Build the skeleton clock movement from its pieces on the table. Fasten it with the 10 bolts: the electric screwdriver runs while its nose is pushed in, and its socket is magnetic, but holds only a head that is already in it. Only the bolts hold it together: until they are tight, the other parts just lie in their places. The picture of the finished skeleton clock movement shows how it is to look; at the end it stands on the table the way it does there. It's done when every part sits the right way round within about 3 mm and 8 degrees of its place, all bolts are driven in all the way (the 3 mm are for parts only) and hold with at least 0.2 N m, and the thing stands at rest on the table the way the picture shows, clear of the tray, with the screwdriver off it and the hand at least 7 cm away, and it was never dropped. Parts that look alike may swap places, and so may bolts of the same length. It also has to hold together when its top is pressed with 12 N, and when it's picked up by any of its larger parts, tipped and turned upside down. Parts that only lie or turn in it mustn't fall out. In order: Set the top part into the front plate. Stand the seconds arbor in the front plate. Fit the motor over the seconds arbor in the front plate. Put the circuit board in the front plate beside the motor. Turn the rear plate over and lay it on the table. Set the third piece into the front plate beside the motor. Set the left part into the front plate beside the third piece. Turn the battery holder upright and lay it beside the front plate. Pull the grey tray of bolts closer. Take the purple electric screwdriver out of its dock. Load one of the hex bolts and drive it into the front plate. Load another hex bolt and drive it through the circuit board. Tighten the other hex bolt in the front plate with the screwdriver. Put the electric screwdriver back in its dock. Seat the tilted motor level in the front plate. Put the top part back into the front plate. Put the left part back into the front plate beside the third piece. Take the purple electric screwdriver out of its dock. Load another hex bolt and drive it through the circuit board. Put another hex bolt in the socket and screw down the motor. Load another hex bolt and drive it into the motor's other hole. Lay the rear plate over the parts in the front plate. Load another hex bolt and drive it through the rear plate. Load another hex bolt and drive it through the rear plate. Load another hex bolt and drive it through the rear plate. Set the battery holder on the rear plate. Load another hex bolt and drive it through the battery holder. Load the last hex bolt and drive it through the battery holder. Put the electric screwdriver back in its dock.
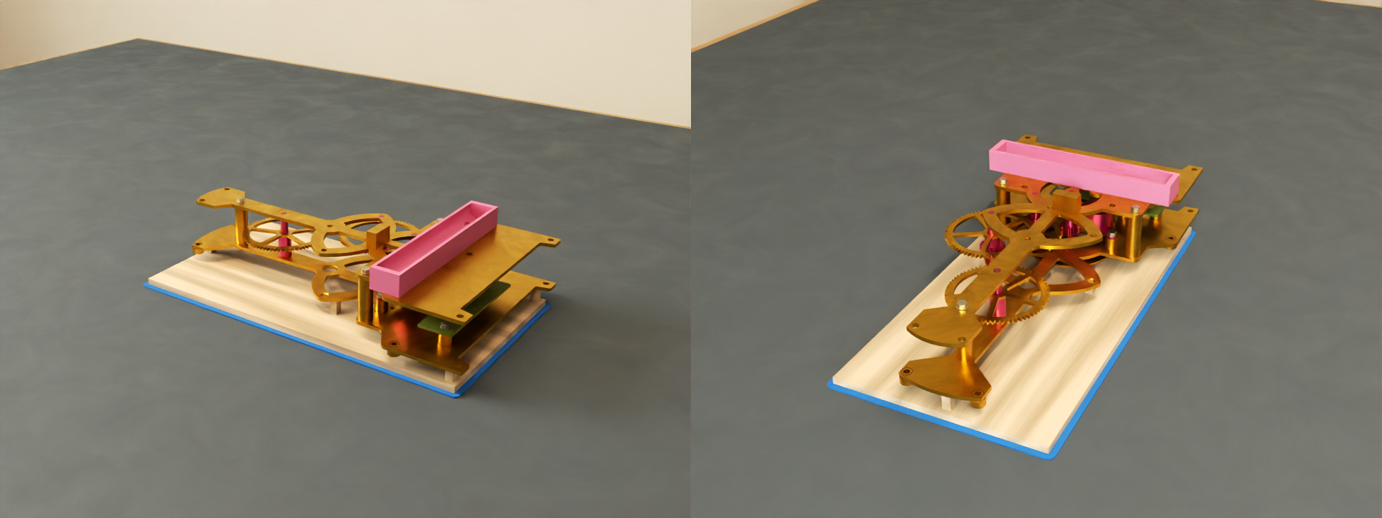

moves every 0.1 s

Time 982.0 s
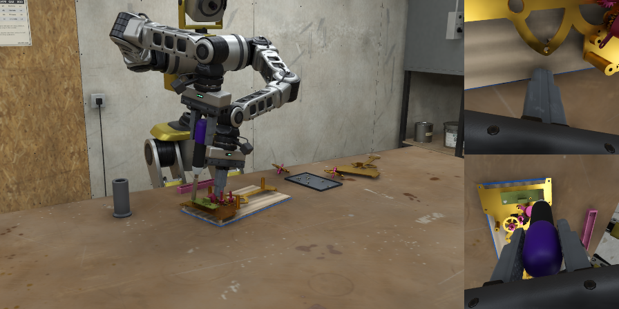C514 R481566532486598514419480555034e434502569 L490611560485598483414479454000e541545625

hold
hold
hold
hold
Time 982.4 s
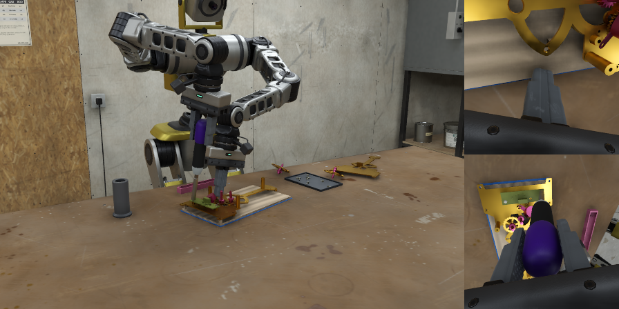C514 R481566532486598514419481555034e433502568 L490611560485598483414479454000e541545625

hold
hold
hold
hold
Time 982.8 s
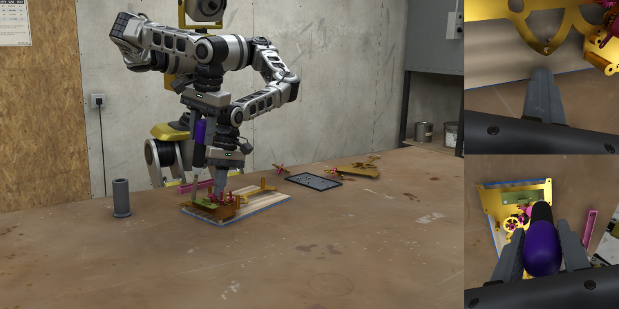C514 R481566531486598514419480555034e434502569 L490611560485598483414479454000e541545625

R501505497
R501504497
hold
hold
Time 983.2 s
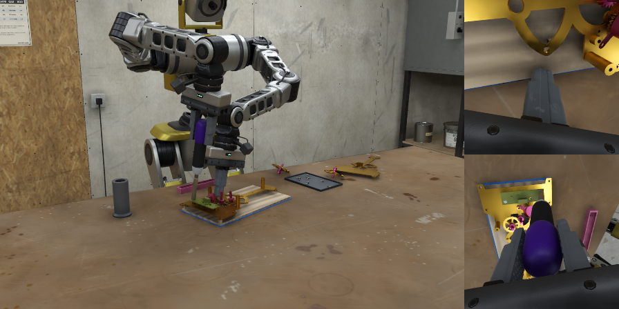C514 R481566531486598514419481555034e434502569 L490611560485598483414479454000e541545625

hold
hold
R501505497
R500504497
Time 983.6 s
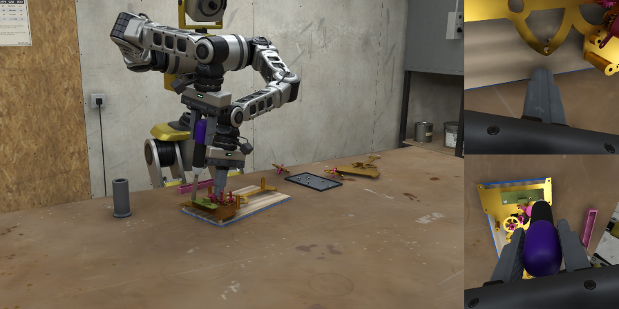C514 R481566531486598514419480555033e434503569 L490611560485598483414479454000e541545625

R500504497
hold
R501504497500500502490
R501504497500500502490
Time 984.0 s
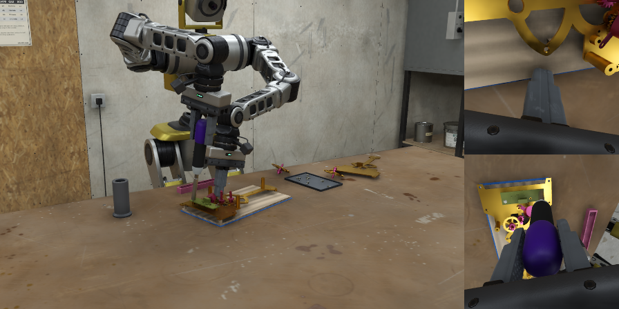C514 R481566531486598514419480555034e434502569 L490611560485598483414479454000e541545625

R500504497500500501490
hold
hold
hold
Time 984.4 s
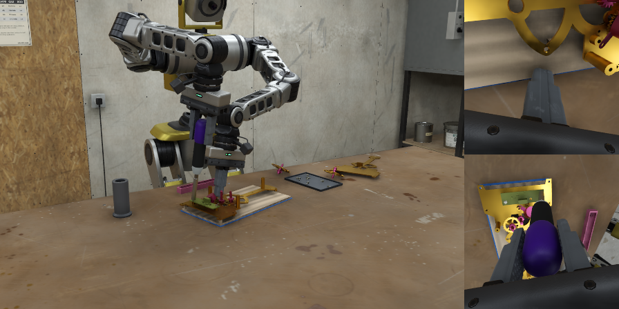C514 R481566531486598514419481555034e434502569 L490611560485598483414479454000e541545625

hold
R501504498501500501490
R501504498501500501490
R501504498500500501490
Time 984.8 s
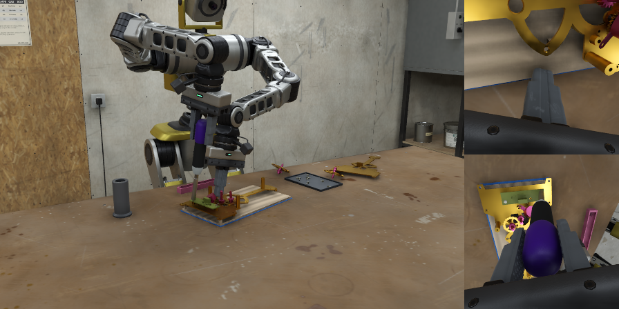C514 R481566531486598514419480555033e434502569 L490611560485598483414479454000e541545625

hold
hold
hold
hold
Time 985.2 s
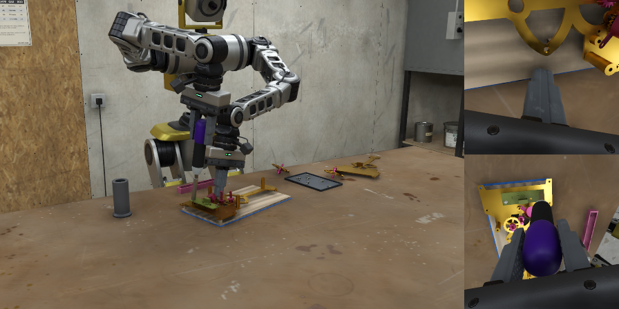C514 R481566531486598513419481555034e434502569 L490611560485598483414479454000e541545625

R501505497
R501504497
hold
hold
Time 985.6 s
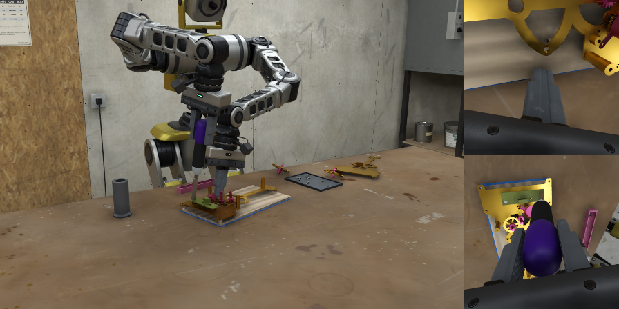C514 R481566531486598514419480555033e434502569 L490611560485598483414479454000e541545625

R500504498501500501490
R500504497501500501490
R501505498500500501490
hold
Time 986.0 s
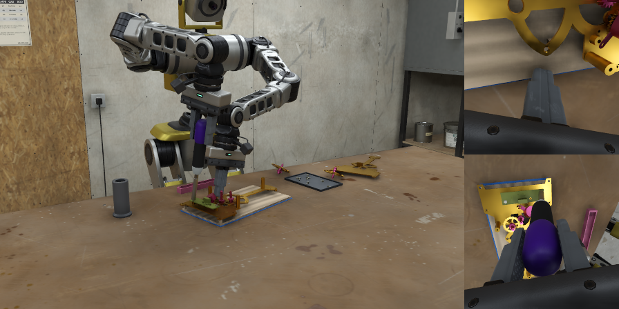C514 R481566531486598514419480555034e434502569 L490611560485598483414479454000e541545625

R502503496502500502500
R503503495502500503500
R503504495502500503466
R503502496502500503500
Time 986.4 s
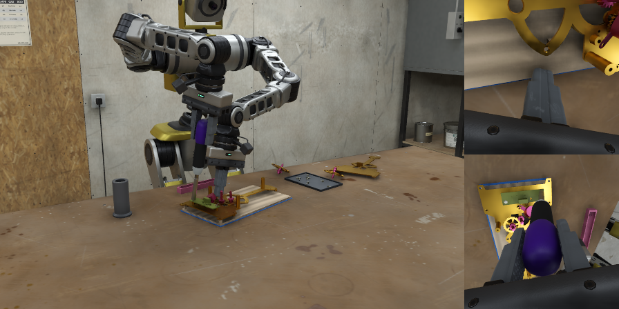C514 R482566531484598515419479555033e437503569 L490611560485598483414479454000e541545625

R503502496
R503501496502500503500
R502501496
hold
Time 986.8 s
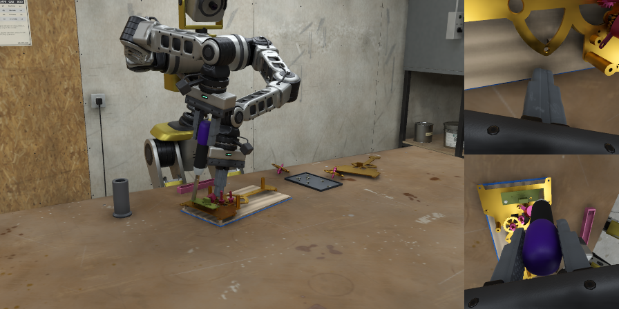C514 R483566530482597517420475554034e441505569 L490611560485598484414479454000e541545625

hold
hold
hold
hold
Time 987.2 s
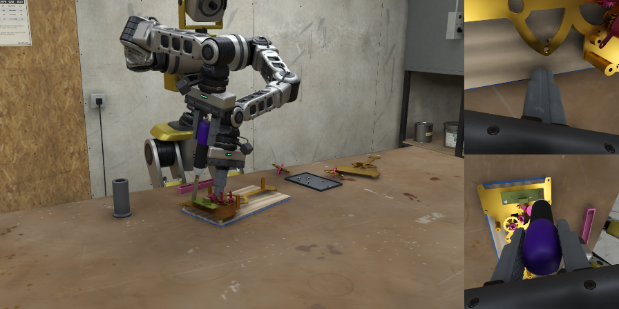C514 R483566530482597518420476554034e441505569 L490611560485598484414479454000e541545625

hold
hold
hold
hold
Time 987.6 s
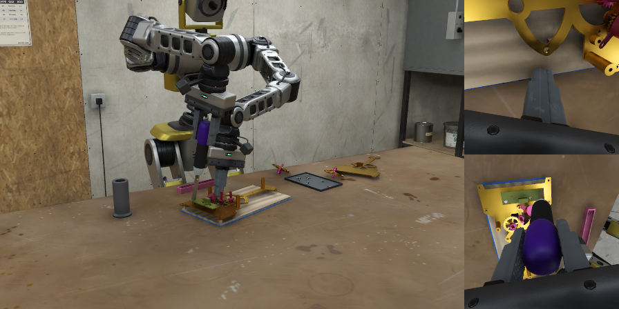C514 R483566530482597518420475554034e441505569 L490611560485598484414479454000e541545625

hold
hold
hold
hold
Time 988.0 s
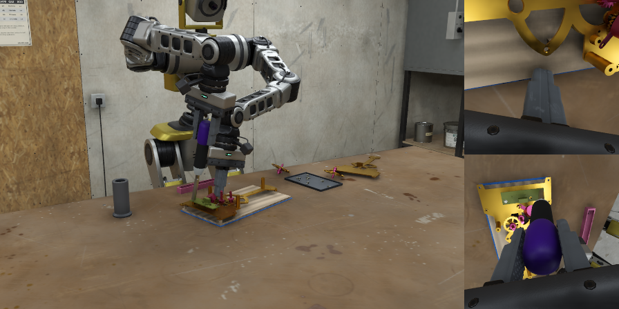C514 R483565530482597517420476554033e440505569 L490611560485598484414479454000e541545625

hold
hold
hold
hold
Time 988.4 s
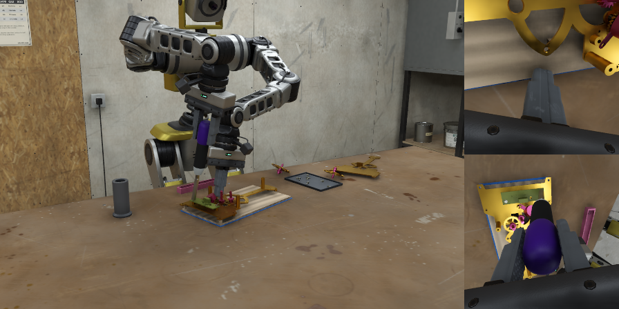C514 R483565530482597517420476554034e440505569 L490611560485598484414479454000e541545625

hold
hold
hold
hold
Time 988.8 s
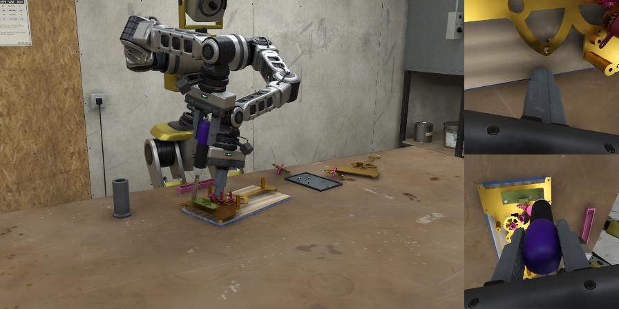C514 R483565530482597517420476554034e440505569 L490611560485598484414479454000e541545625

hold
hold
hold
hold
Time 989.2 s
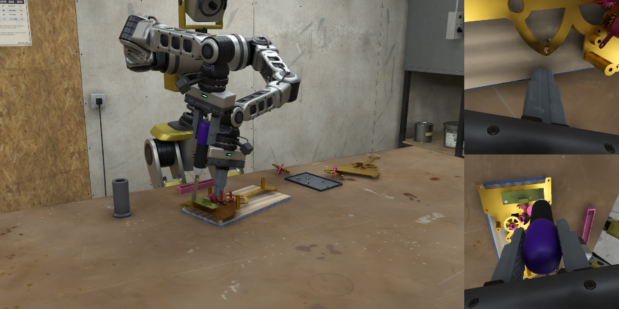C514 R483565530483597517420476555034e440504569 L490611560485598483414479454000e541545625

hold
hold
hold
hold
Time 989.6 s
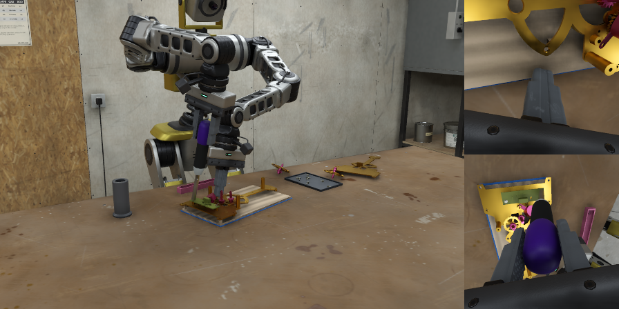C514 R483565530483597517420476555033e440504569 L490611560485598483414479454000e541545625

hold
hold
hold
R499504498
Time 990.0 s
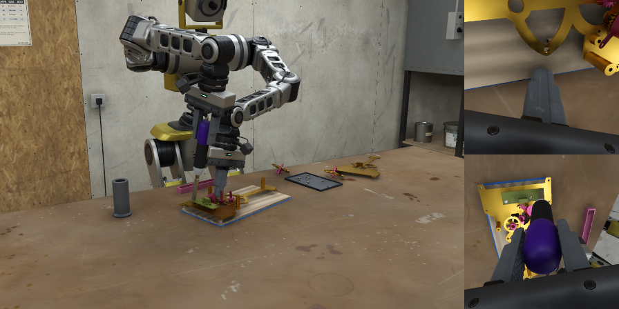C514 R483565530483597517420476555033e440504569 L490611560485598483414479454000e541545625

R500503498
hold
hold
hold
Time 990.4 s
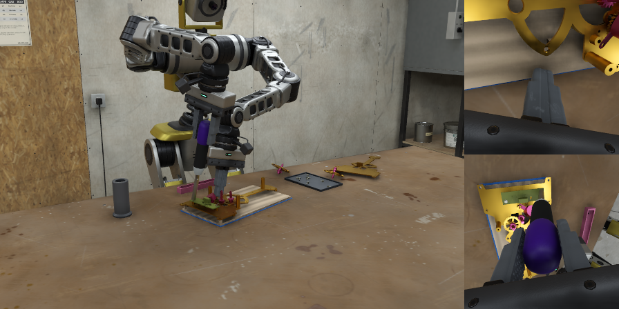C514 R483565530483597517420476555034e440505569 L490611560485598483414479454000e541545625

hold
hold
hold
hold
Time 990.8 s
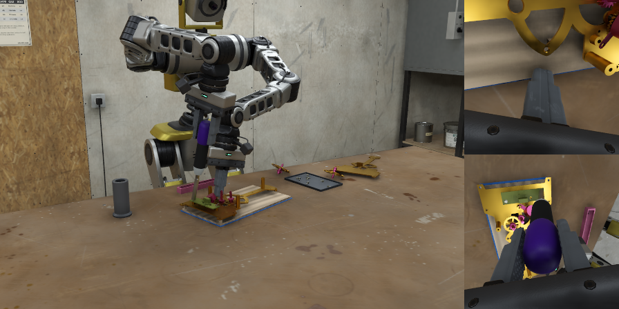C514 R483565530482597517420476554034e440504569 L490611560485598483414479454000e541545625

R499504498
R500503498
hold
hold
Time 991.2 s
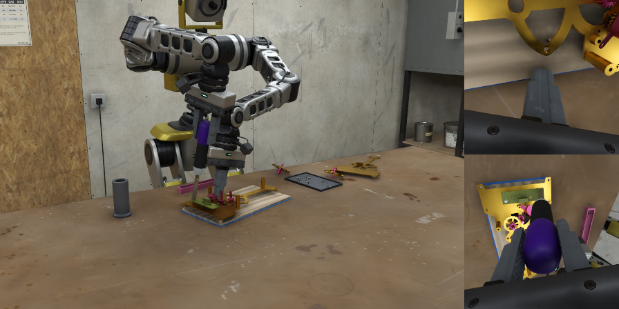C514 R483565530482597517420476555034e441505569 L490611560485598484414479454000e541545625

hold
hold
hold
hold
